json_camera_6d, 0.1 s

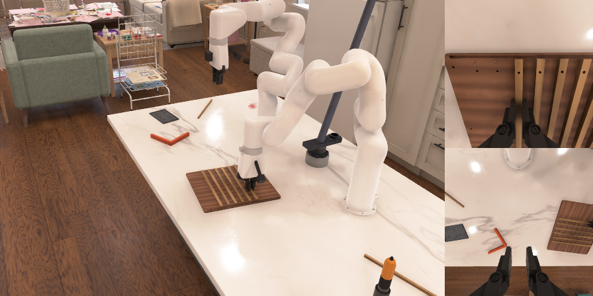R -20 -305 1868, -2 87 49, 46 44 -77, 22. L 109 141 1684, -2 87 49, -95 14 -29, 9. Camera 1740, 2 -87 -49
{"right": {"position": [-0.020, -0.305, 1.868], "rotation": [0.890, -0.203, 0.409, 0.456, 0.444, -0.771], "gripper": 0.022}, "left": {"position": [0.109, 0.141, 1.684], "rotation": [0.318, 0.471, -0.823, -0.948, 0.136, -0.289], "gripper": 0.009}}

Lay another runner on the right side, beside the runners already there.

{"right": {"position": [-0.020, -0.305, 1.868], "rotation": [0.890, -0.204, 0.409, 0.456, 0.443, -0.772], "gripper": 0.022}, "left": {"position": [0.110, 0.143, 1.686], "rotation": [0.318, 0.472, -0.822, -0.948, 0.136, -0.289], "gripper": 0.000}}
